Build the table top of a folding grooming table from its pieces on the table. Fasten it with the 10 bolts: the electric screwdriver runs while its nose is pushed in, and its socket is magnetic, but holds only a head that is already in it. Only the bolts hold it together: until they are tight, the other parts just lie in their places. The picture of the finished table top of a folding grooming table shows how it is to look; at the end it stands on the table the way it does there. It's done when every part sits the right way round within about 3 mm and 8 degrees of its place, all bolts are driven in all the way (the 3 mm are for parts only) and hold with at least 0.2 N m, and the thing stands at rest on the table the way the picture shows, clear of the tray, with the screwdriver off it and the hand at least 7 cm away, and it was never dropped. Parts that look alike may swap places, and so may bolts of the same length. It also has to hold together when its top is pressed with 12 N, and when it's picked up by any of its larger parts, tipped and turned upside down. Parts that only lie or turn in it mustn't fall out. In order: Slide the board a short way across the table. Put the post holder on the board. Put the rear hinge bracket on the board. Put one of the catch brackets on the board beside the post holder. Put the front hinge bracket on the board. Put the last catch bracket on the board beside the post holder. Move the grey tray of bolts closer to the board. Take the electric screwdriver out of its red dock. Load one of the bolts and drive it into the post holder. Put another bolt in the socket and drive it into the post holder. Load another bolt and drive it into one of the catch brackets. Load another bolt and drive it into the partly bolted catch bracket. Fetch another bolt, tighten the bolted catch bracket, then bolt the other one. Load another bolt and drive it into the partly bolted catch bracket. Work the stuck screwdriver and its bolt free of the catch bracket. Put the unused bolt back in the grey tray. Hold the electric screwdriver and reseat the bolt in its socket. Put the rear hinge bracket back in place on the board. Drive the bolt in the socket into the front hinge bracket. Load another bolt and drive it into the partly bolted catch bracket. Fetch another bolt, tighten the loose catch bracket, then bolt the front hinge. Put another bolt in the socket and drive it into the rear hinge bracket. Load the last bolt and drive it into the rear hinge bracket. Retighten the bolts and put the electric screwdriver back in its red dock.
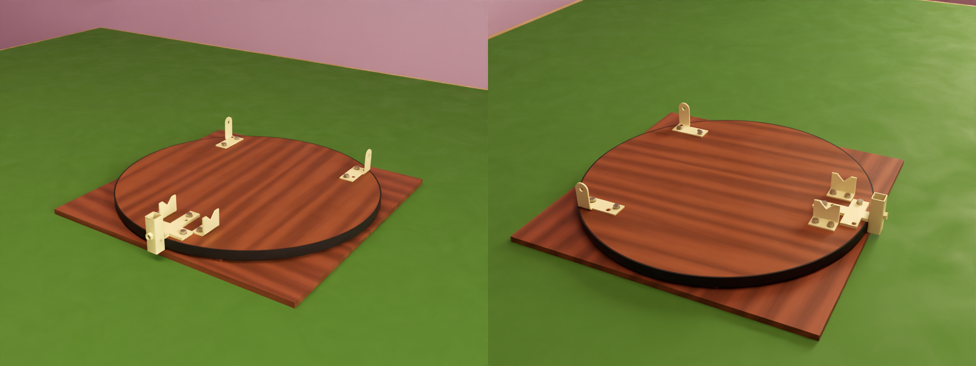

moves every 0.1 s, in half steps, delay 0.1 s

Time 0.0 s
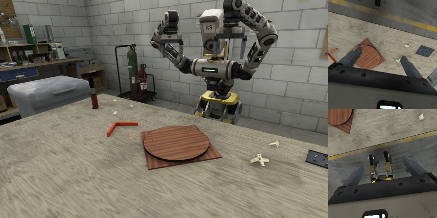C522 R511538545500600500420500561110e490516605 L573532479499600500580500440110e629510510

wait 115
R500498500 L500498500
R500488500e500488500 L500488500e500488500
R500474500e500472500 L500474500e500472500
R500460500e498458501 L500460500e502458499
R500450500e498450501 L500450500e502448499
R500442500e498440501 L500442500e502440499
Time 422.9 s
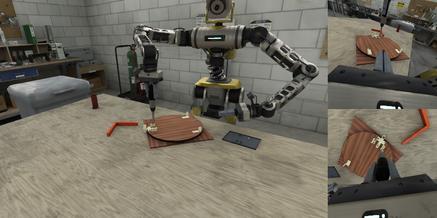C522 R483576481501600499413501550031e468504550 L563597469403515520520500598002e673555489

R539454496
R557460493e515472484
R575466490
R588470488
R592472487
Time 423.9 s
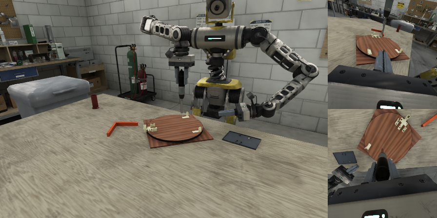C522 R521559475500600500413500550031e481493536 L563597469403515520520500598002e673556489

R589474487
R591476486
R591478486
R588480488
R582482487e563488471
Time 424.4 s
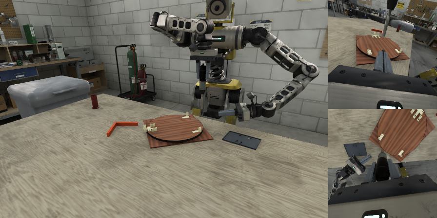C522 R545553472500600500413500550031e495490526 L563597469403515520520500598002e673556489

R575486487
R563492491
R548498495
R532500496
R518502497
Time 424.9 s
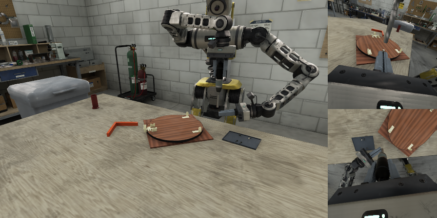C522 R562550469500600500413500550031e510488519 L563597469403515520520500598002e673556489

hold
R502498499
R500498500
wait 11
R500500500
R498504501
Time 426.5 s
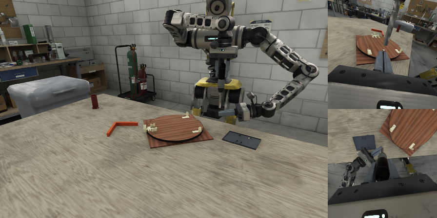C522 R564551469501600500413501550031e512489519 L563597469403515520520500598002e673556489

R498510501
R497514502
R497518502
R498516501 L500498500
R498514501
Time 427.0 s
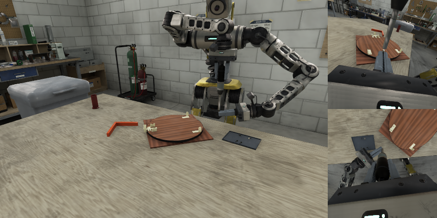C522 R563554469501600500413501549031e511490518 L563597469403515520520500598002e673556489

R500512500
R500514500
R500514500
R500512500
hold
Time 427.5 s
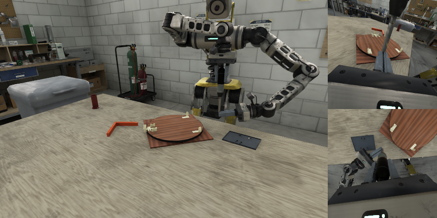C522 R563557469501600499413501550031e511492518 L563597469403516520520500598001e673555489

hold
R500502500
R500500500
R501498502
hold
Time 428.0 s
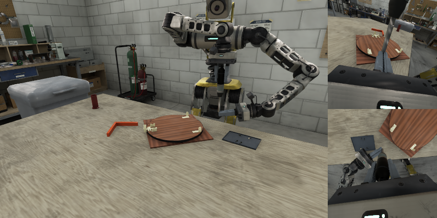C522 R563556469501600500413501549031e511492518 L563597469403515520520500598001e673555489

hold
R500502500
hold
hold
hold
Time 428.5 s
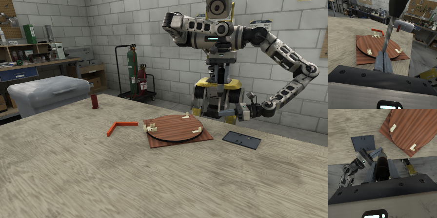C522 R563556469501600500413501550031e511491518 L563597469403515520520500598002e673555489

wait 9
L500500500501500502514
L500500500501500502505
hold
hold
hold
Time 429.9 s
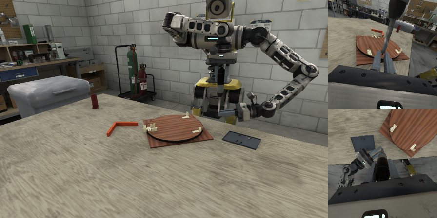C522 R563557469500600499413501549031e511492518 L563596469403514520520500598010e673556489

R500494500 L503500500
R498492501 L507500500499500498509
R488486501 L516500498
R474484504500500503500 L526500496
R451490508499500506500 L536500488501500492500
R429500512498500507500 L543506484503498480500
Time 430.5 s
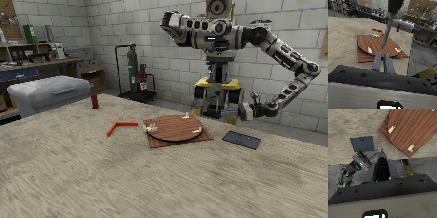C522 R560554470500600499413500549031e509490519 L567596468403516520520500598009e675554489

R414508511498500507500e444488528 L540516481504496465500
R407516511498500507500 L536524478505496452500
R403518514497500510500 L536526474506494444500
R403520516497500510500 L536528471505490439500
R403520516497500510500 L536528471504488440500
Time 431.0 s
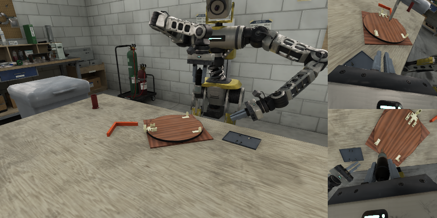C522 R536558473492600496413495549031e494489526 L578602462416551517514489598009e679539483

R406520517499500508500 L536526471504486440500
R407520516499500508500 L538526470502484439500
R409518517496500508500e456500542 L541526468500482438500
R404518518496500508500 L542524469497482438500
R401516517497500510500 L540522471495480439500
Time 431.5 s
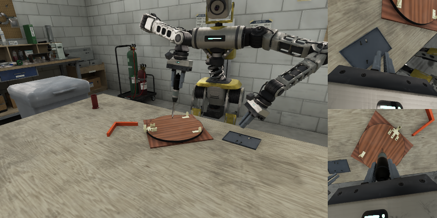C522 R510564477485599493414490550031e481490537 L588609454453588509493486599009e675530475

R405518515499500508500 L538520470495480442500
R415518512498500507500 L537516473494482448500
R435514510498502507500 L530512480493486460500
R459508508 L519508489496490474500
R481502504500500503500 L510504493499496486500
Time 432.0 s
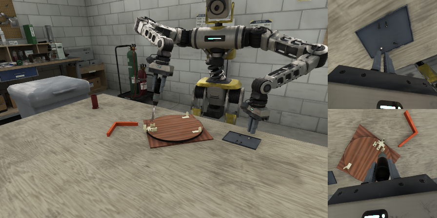C522 R489569481478597491415486550031e471493547 L597613448495600500474499596009e664532468

R494498502 L503502498
hold
hold
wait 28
R501500502 L497502500
R501506504 L490508497
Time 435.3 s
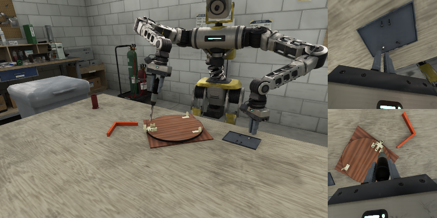C522 R487569481478597491415485550031e471493549 L597613447499600500473500596009e662533467

R501516504 L485516496
R502524506e502504496 L482524496
R504526505 L485526496502498499500
R504522505 L492524499
R504518502 L498516501500500500503
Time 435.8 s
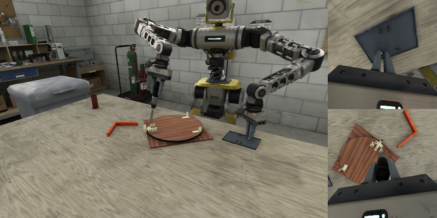C522 R487574483478597491415485550031e471494548 L594618446500600501472499596009e658536466

R504512502 L500508503498500501503
R501504502 L500502500500500500494
R497500500502500496500
R490498497503500490500
R480496493505500484500
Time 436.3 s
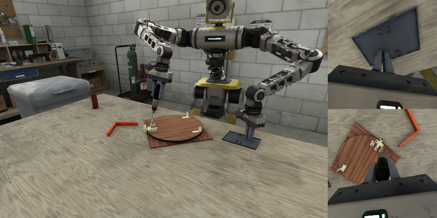C522 R488577483479597492415486550031e470496548 L594620446500600501472499596006e657537466

R473494490507500480500 L499496498
R469494488508500477500 L495492494
R472496488507500480500 L492490489
R477500492505500486500 L489494485
R486500495502500493500 L491502487
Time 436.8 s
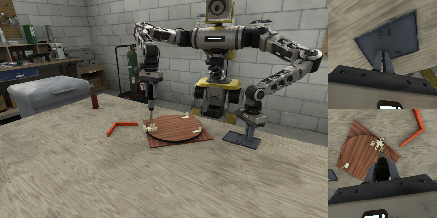C522 R481576480497600498413498550031e469501549 L593619445500600501472499596006e656536466

L494508492
R497498500500500500500 L498508497
L500506500
L500504500498500501503
hold
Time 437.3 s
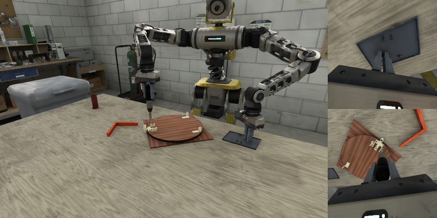C522 R479576480500600500413501549031e468502549 L591620443500600501472499596006e654537465

L502498499
L503492500
L506482501
L512474503
L516472505
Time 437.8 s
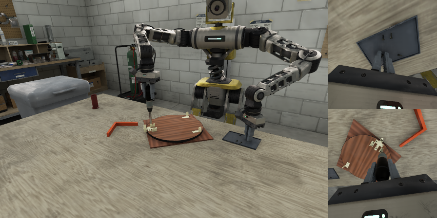C522 R479576480500600500413501549031e468502549 L592618443500600501472499596008e655537465

L516476505
L512482503
hold
hold
hold
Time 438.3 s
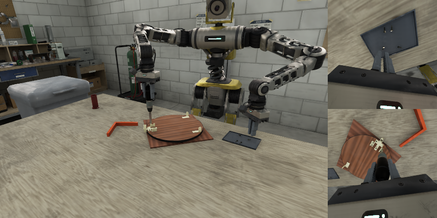C522 R479576480500600500413501550031e468502549 L595613444499600500472500596008e660534466

L501500502
hold
hold
hold
hold
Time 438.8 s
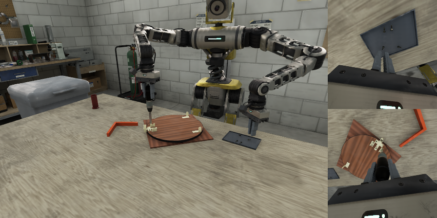C522 R479576480500600500413501550031e468502549 L595613444500600500472499596008e660534466

hold
hold
hold
hold
hold
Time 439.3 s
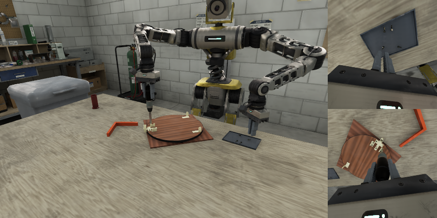C522 R479576480500600500413501550031e468502549 L595613444500600501472499596008e660534466

hold
hold
hold
hold
hold
